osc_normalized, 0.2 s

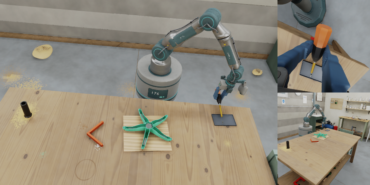R 239 432 60, -5 -13 -99, -12 99 -12, 31. Base. Camera 1503 -129 1283, -71 -1 -70, -6 100 6

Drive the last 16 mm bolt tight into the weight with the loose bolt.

[-0.002, 0.001, 0.000, 0.000, 0.000, 0.000, 0.51, 0.000, 0.000, 0.000]
